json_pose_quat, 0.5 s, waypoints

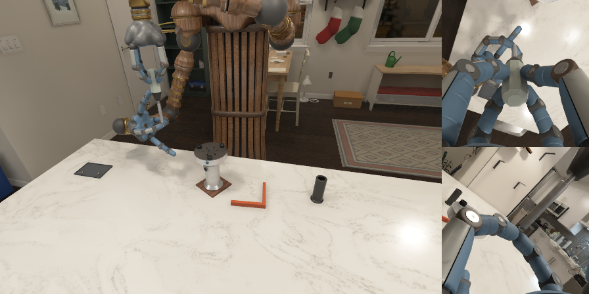R 616 -209 1029, 33 91 23, 94 -34 -1, 0, tips 0 -8 163, 132 0 168, -1 9 162, -131 0 169. L 616 -211 1215, 2 1 -100, 36 93 1, 27, tips 0 23 178, 24 0 178, 0 -24 178, -23 0 178. Base. Camera 1384 189 1434, -83 -18 -53, -19 98 -5
{"right": {"position": [0.616, -0.209, 1.029], "rotation": [0.452, -0.508, -0.353, -0.642], "gripper": 0.000, "thumb": [0.000, -0.008, 0.163], "index": [0.132, 0.000, 0.168], "middle": [-0.001, 0.009, 0.162], "ring": [-0.131, 0.000, 0.169]}, "left": {"position": [0.616, -0.211, 1.215], "rotation": [0.008, 0.182, 0.983, 0.005], "gripper": 0.027, "thumb": [0.000, 0.023, 0.178], "index": [0.024, 0.000, 0.178], "middle": [0.000, -0.024, 0.178], "ring": [-0.023, 0.000, 0.178]}, "base": [0.000, 0.000, 0.000]}

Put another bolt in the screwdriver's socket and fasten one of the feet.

{"right": {"thumb": [0.000, -0.007, 0.162], "middle": [0.000, 0.005, 0.160]}, "left": {"position": [0.613, -0.214, 1.215], "gripper": 0.013, "thumb": [0.001, -0.002, 0.163], "index": [-0.005, 0.001, 0.160], "middle": [0.001, 0.009, 0.157], "ring": [0.006, 0.001, 0.160]}}
